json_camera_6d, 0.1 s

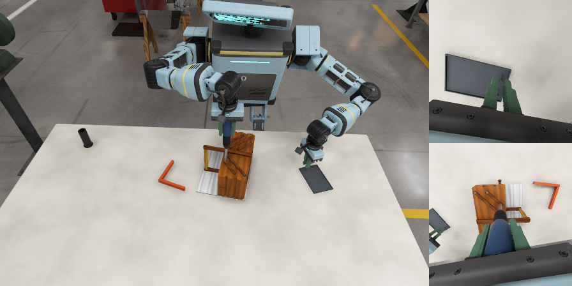R 46 -41 1060, 1 70 71, -100 -3 4, 34. L 426 96 1308, 0 70 72, -28 -69 67, 11. Base. Camera 1823, 0 -70 -71
{"right": {"position": [0.046, -0.041, 1.060], "rotation": [-0.046, 0.710, -0.703, -0.999, -0.028, 0.037], "gripper": 0.034}, "left": {"position": [0.426, 0.096, 1.308], "rotation": [-0.961, 0.199, -0.192, -0.277, -0.687, 0.672], "gripper": 0.011}, "base": [0.000, 0.000, 0.000]}

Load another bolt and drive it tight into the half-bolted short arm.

{"right": {"position": [0.046, -0.040, 1.060], "rotation": [-0.045, 0.712, -0.701, -0.999, -0.030, 0.035], "gripper": 0.001}, "left": {"position": [0.426, 0.096, 1.308], "rotation": [-0.961, 0.199, -0.192, -0.277, -0.686, 0.673], "gripper": 0.011}, "base": [0.000, 0.000, 0.000]}
